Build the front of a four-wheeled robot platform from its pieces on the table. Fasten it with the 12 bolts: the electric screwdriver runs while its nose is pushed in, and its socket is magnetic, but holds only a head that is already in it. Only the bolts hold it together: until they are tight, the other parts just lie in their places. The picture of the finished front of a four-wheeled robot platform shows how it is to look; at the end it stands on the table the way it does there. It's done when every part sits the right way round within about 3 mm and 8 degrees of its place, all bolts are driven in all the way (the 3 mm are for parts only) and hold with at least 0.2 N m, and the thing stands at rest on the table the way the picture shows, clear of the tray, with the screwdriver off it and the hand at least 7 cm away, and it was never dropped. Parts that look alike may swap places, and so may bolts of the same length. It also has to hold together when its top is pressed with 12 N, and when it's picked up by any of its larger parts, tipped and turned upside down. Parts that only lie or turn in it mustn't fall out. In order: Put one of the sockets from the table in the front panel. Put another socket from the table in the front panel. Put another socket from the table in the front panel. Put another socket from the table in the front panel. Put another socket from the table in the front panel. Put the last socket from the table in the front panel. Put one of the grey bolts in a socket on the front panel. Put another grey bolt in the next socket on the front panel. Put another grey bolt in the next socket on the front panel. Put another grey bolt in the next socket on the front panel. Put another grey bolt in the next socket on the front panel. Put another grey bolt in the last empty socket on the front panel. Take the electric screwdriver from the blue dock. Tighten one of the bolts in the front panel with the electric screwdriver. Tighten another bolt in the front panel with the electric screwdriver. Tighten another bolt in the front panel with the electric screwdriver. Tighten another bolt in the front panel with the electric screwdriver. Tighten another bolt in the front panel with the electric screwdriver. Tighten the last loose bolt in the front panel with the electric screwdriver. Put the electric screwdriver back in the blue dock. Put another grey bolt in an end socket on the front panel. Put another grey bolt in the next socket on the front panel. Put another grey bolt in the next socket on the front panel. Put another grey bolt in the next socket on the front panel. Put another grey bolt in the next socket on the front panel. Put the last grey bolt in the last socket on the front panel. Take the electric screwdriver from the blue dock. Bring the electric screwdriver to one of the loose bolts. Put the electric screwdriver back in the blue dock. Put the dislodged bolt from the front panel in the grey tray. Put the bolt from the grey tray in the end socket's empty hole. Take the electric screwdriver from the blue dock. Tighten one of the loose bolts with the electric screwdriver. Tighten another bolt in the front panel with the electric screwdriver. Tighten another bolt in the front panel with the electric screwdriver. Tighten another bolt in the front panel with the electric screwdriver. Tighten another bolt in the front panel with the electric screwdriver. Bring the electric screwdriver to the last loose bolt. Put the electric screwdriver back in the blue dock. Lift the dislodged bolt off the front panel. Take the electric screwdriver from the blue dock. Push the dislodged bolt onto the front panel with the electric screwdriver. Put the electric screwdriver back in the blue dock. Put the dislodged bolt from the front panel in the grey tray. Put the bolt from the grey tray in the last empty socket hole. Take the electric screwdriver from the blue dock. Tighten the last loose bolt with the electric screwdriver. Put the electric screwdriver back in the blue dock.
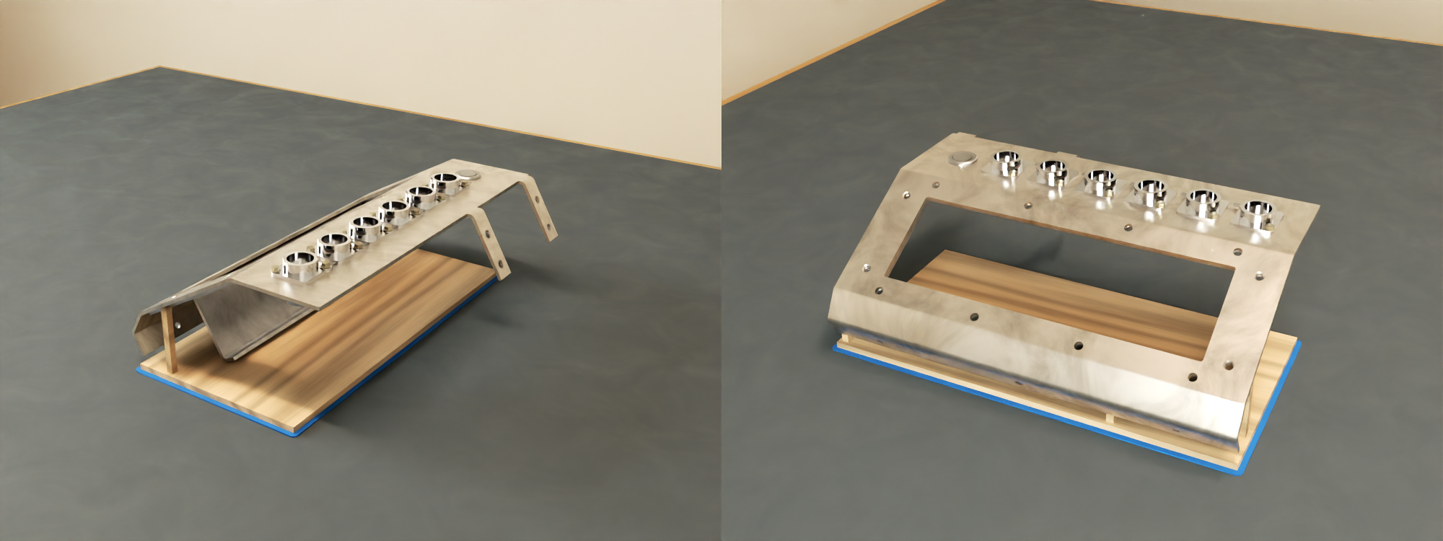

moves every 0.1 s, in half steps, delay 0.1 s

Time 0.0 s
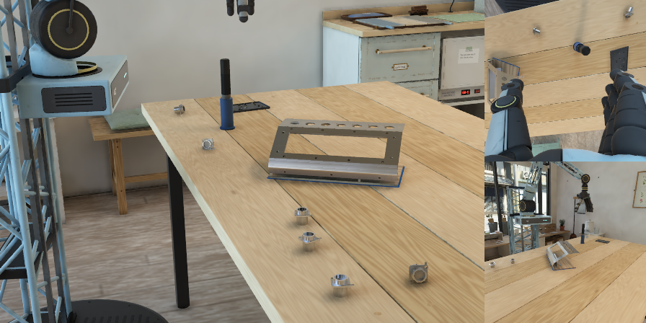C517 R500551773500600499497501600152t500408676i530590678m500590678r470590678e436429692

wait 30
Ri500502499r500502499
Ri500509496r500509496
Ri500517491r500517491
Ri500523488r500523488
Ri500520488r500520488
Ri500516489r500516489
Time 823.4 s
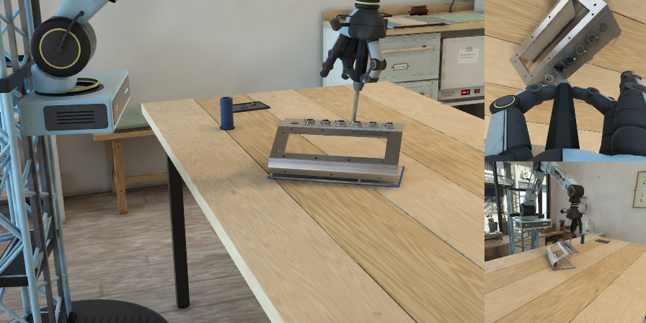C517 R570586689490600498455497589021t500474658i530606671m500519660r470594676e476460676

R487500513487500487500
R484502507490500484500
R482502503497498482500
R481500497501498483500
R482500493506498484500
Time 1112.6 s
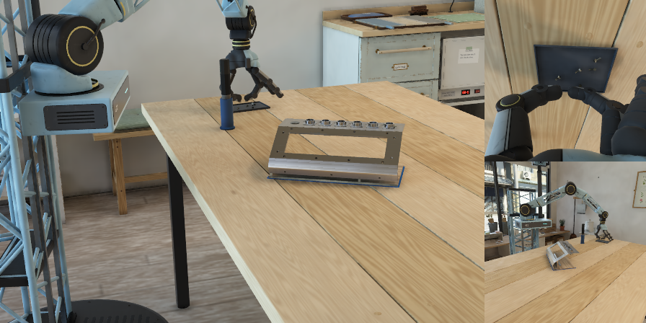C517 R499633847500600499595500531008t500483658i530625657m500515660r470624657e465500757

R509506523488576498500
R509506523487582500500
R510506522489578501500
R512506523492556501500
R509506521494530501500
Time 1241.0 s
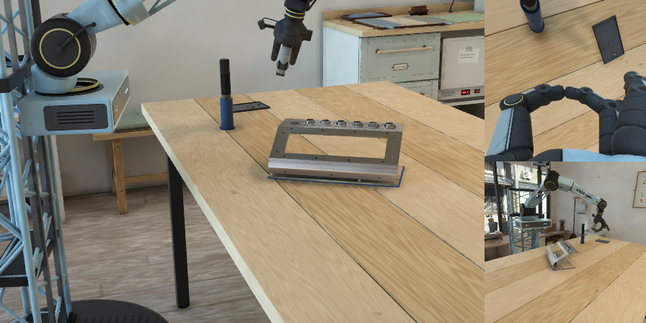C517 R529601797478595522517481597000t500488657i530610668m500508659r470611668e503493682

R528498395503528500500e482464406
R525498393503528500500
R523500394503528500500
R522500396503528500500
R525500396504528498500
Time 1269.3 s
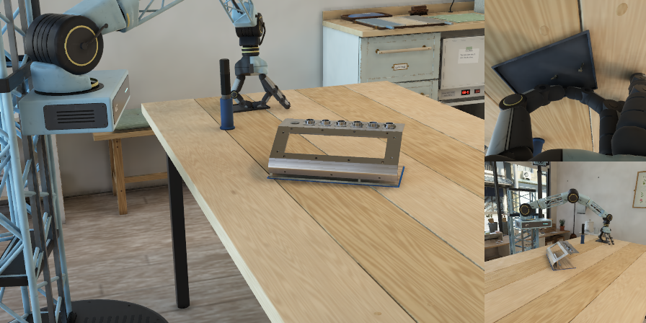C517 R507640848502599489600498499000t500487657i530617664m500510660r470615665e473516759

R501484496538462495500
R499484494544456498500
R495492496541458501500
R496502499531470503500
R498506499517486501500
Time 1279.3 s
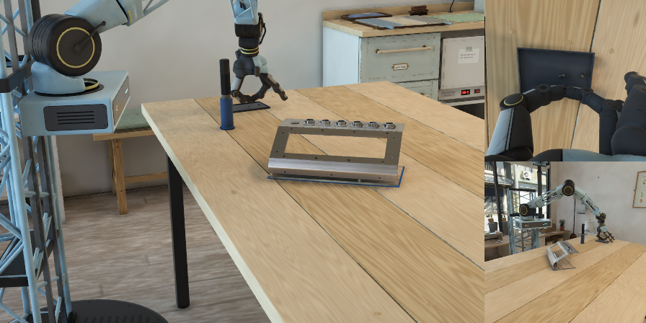C517 R506634850501596527593490535000t500488657i530611667m500509659r470610668e485501738

R509466471
R516450446
R523446426
R527446415500498500500
R529448415500496500500
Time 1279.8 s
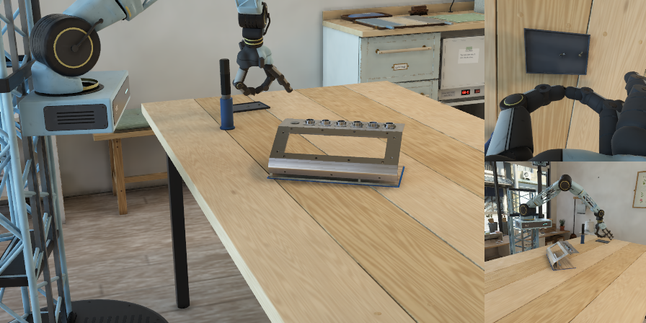C517 R510624836501596528593489535000t500488657i530611667m500509659r470610668e485492728

R529448415500496500500e512456417
R529446415500494500500
R528444414498494499500
R525446414498494499500
R525454411500492500500
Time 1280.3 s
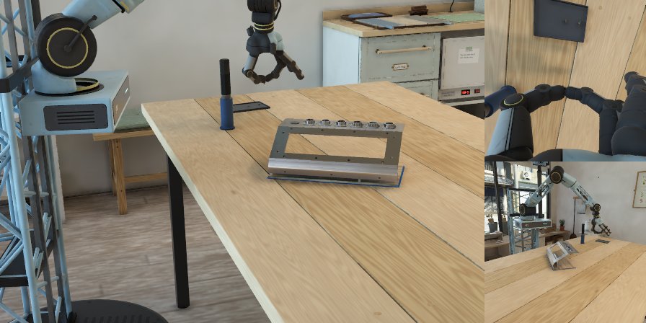C517 R518609814502596528591487539000t500488657i530611667m500509659r470610668e486478706

R529462407501492498500e501472412
R533470405501492498500
R534476403500492497500
R532488402500492497500
R530496402501492498500e502494416
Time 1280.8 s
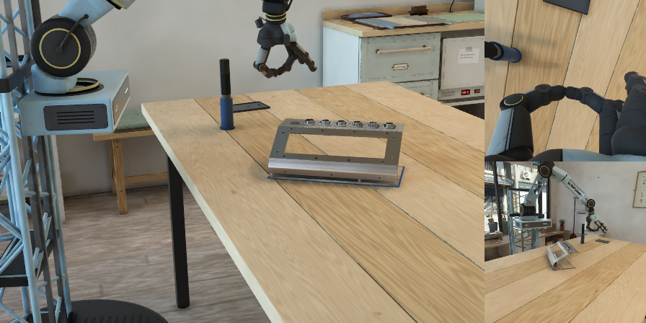C517 R526600788503595530587484546000t500488657i530611667m500509659r470610668e485469683

R528500401501492498500
R527502402501494498500
R527502402501492498500e497504419
R531502401500492497500
R533502398500494497500e497510417
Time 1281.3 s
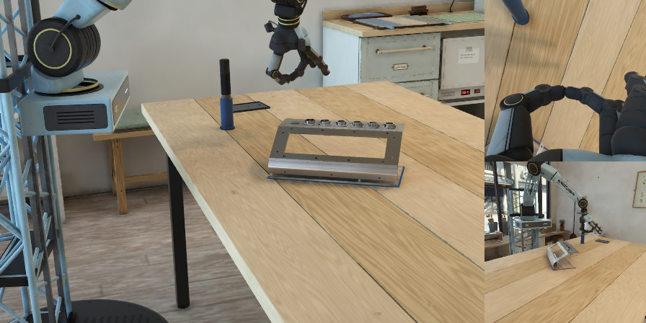C517 R534601762503595531583481552000t500488657i530611667m500509659r470610668e484468661

R531500401501492498500
R532502399501492498500
R534502400501494498500
R531502404501494498500
R534504400501494498500
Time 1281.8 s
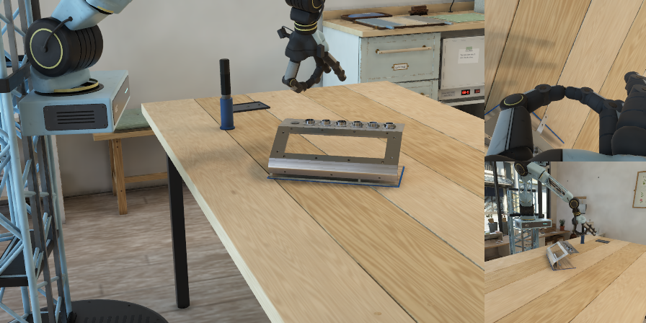C517 R543601735503594533579478557000t500488657i530611667m500509659r470610668e482470638

R534504400501494498500e486522426
R534506400
R532506399500496500500e485526430
R531506401
R530506402
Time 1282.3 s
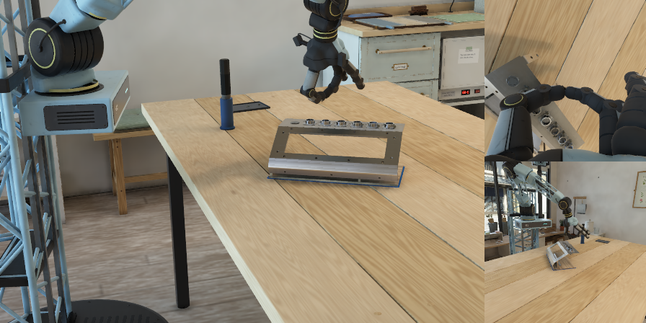C517 R552602708502594534576476560000t500488657i530611667m500509659r470610668e478476618

R528508404498500499500e484524445
R530514408
R531518414
R523522438
R514520465
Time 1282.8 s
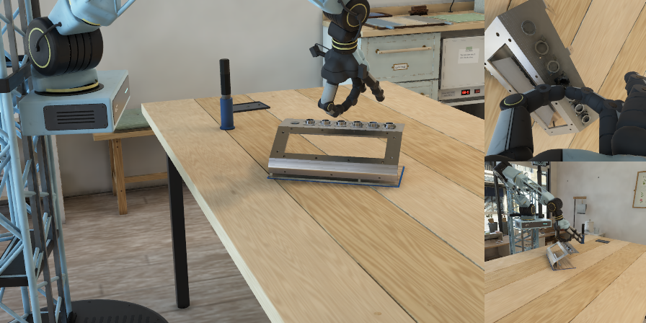C517 R560605684503594534576476560000t500488657i530611667m500509659r470610668e474483604

R506514487
hold
hold
hold
hold
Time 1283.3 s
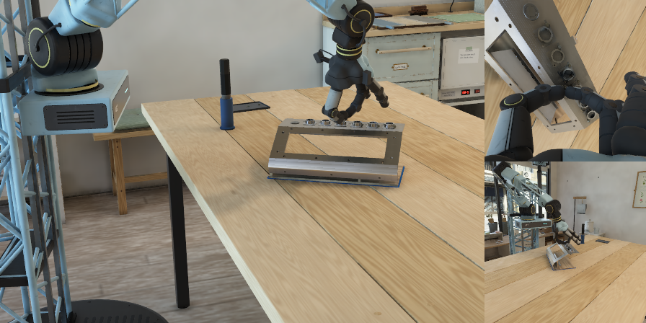C517 R561608681503594534576476560000t500488657i530611667m500509659r470610668e475486602

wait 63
R502502504
R505508509
R507512511
R505512507
R502510504
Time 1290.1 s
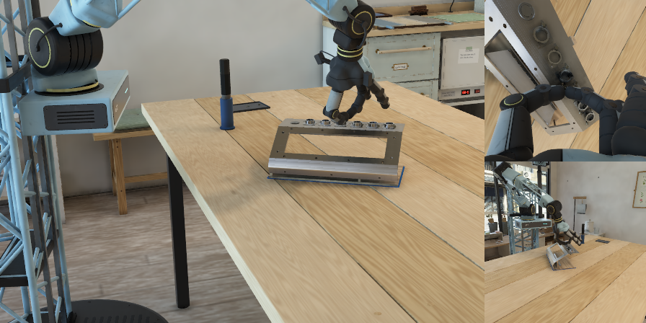C517 R562609682503594534576476561000t500488657i530611667m500509659r470610668e477487603

R499508502
R499504502
hold
hold
hold
hold
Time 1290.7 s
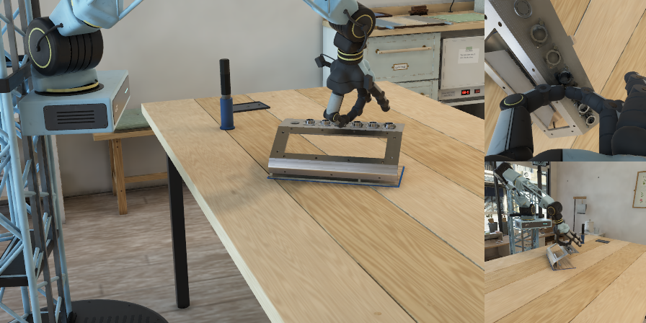C517 R562611683503594534576476560000t500488657i530611667m500509659r470610668e477487603

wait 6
R497502500
hold
R500502500
R500504500
hold
R499502502
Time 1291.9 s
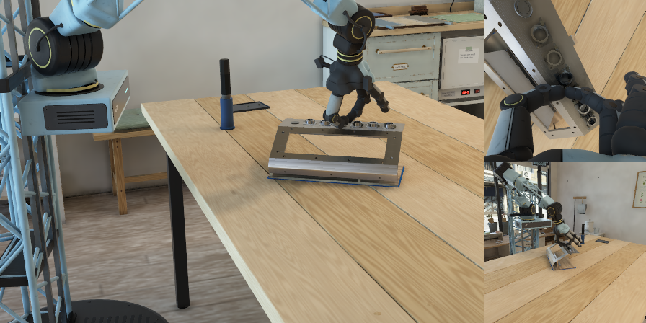C517 R562612683503594534576476561000t500488657i530611667m500509659r470610668e478487603

hold
hold
hold
hold
hold
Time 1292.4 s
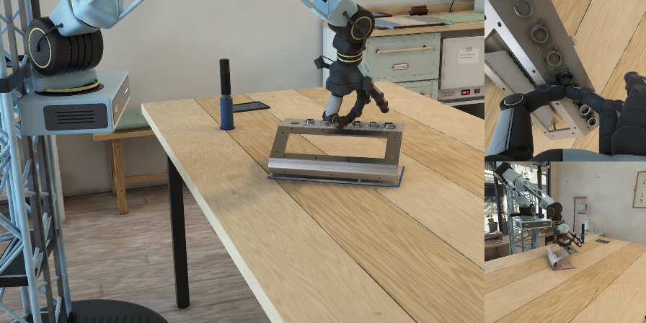C517 R562612683503594534576476561000t500488657i530611667m500509659r470610668e478488603

hold
hold
hold
hold
R500502500
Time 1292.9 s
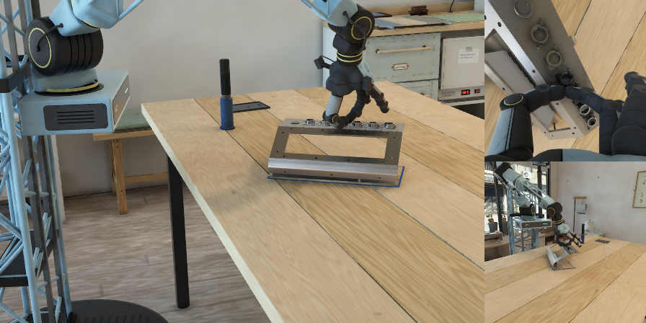C517 R562612683503594534576476560000t500488657i530611667m500509659r470610668e478488603

hold
R500502500
Ri500506496m500499500r500506495
Rt500499500i500510493m500501500r500510492
Rt500496501i500511492m500504501r500511491
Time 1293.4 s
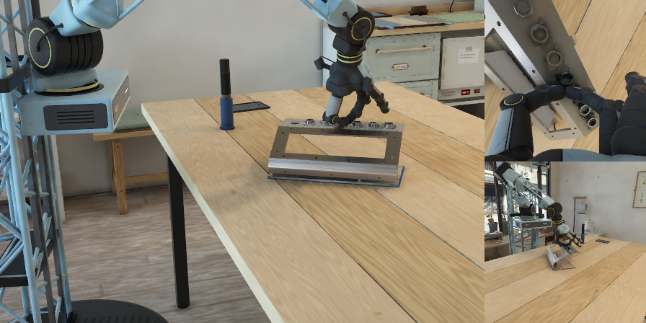C517 R562612683503594534576476560000t500488657i530613666m500509660r470613666e478488603

Rt500497500i500508494r500508494
Rt500498500i500505496r500505496
Rt500499500r500503498
hold
R500496500m500503500
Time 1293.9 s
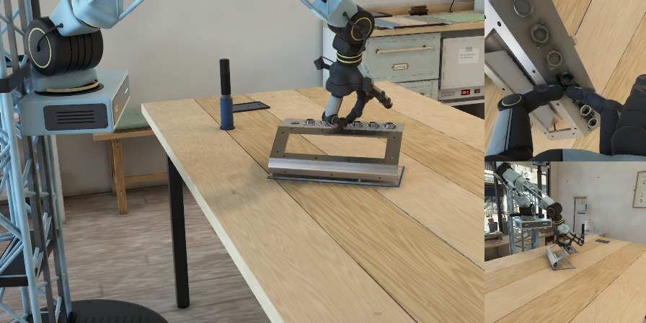C517 R562612683503594534576476560003t500485658i530624658m500511660r470624658e478488603

R500494500
R500490500
R500488500t500498500m500502500
R500486500i500501499r500500499
R500486500
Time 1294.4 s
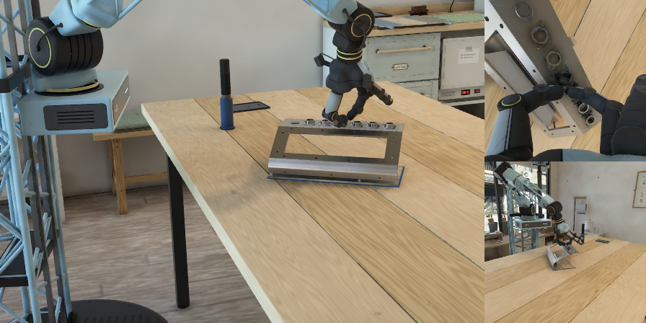C517 R562610683503594534576476560007t500484658i530624658m500514660r470624658e477487603

Rr500501499
hold
hold
hold
hold
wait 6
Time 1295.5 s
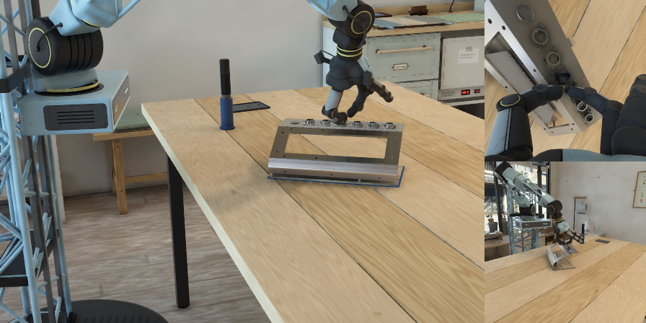C517 R562609683503594534576476560008t500483657i530624658m500515660r470625657e476486604

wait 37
R500490500
R500468500e488492495
R493456518
R482464556
R472478589499504502500
R467488602497510500500
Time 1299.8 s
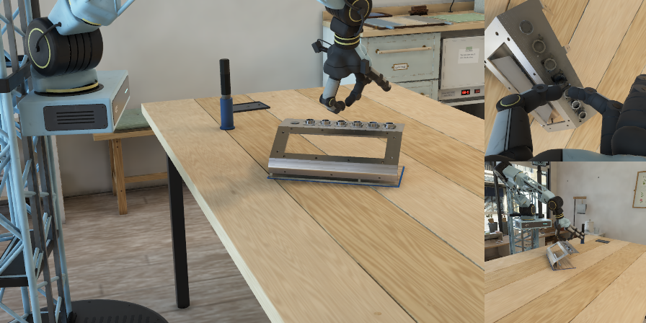C517 R560602688503594534576476560008t500483657i530623658m500515660r470625657e475482606

R465496601496516499500e508454577
R465498601496520499500
R465498601494522501500
R466498600494524501500e503456599
R467498595494524501500e503466596
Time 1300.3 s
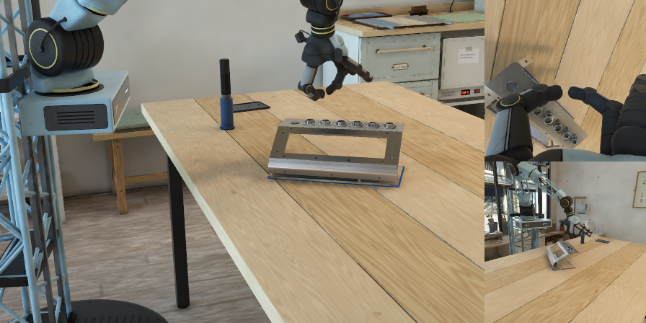C517 R551600715508595529585478549008t500483657i530623658m500515660r470625657e477469629

R472498586494524501500
R472498583492524501500
R472500581492524501500e494474597
R476500579493526502500
R476500576493526502500
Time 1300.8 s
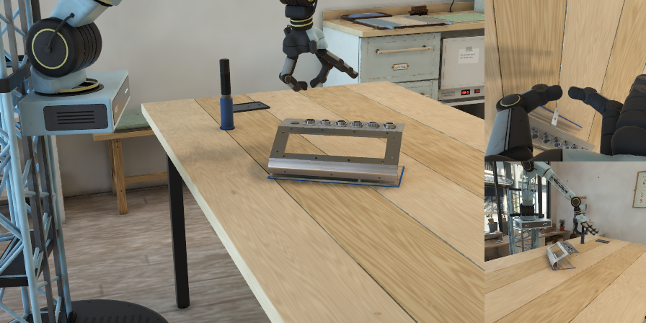C517 R543600739512597520594482529008t500483657i530623658m500515660r470625657e476461655

R473500579493526502500
R472500581493526502500
R472498581493528502500
R469498584493528502500e495504584
R468498591492530504500
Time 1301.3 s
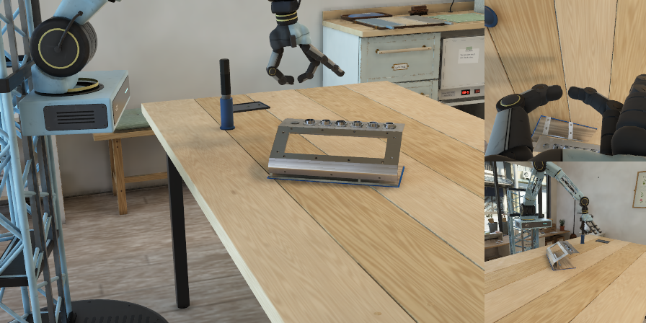C517 R536600760514598511599486505008t500483657i530623658m500515660r470625657e474458680

R469500596492534506500
R467500605492536506500
R467500605493534505500
R467500602493534505500e502536582
R466500600494534508500
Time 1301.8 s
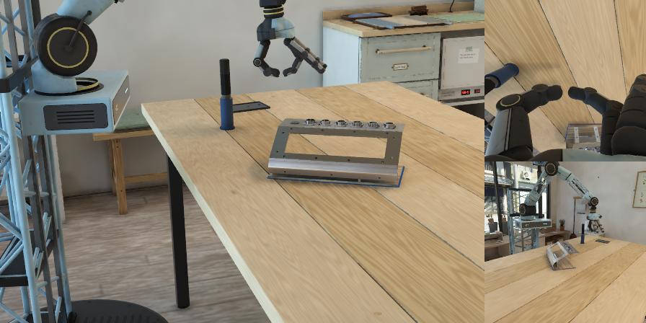C517 R527600786510599500596490474008t500483657i530623658m500515660r470625657e473464704

R468500601495534509500
R466498600496532507500
R468498598498530506500
R469498602498530506500
R471500603496528507500e500560575
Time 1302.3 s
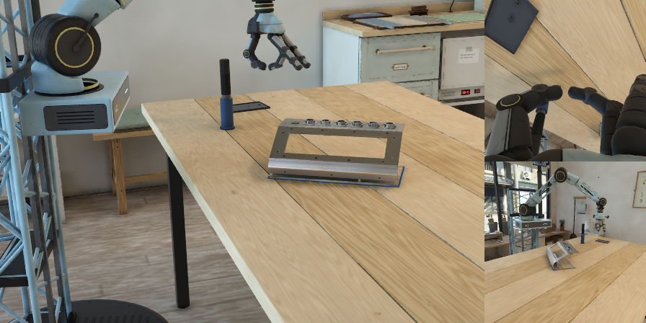C517 R518600813502600493584495446008t500483657i530623658m500515660r470625657e473475726

R469500602498526506500
R469502599501524506500
R468506601501520506500
R472520596499518504500
R475546583500514503500
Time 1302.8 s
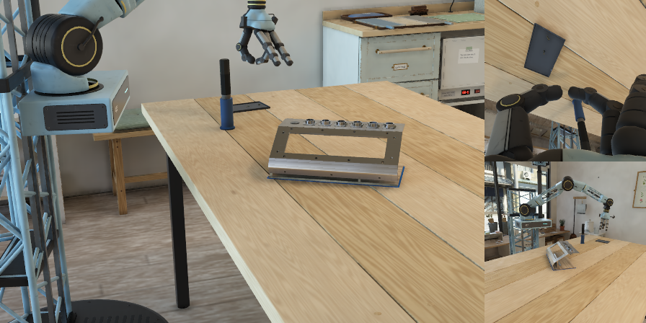C517 R509600841494599491568498427008t500483657i530623658m500515660r470625657e470492746

R479568563502508501500e497578550
R490590536
R498602514
R499602504
R500590500
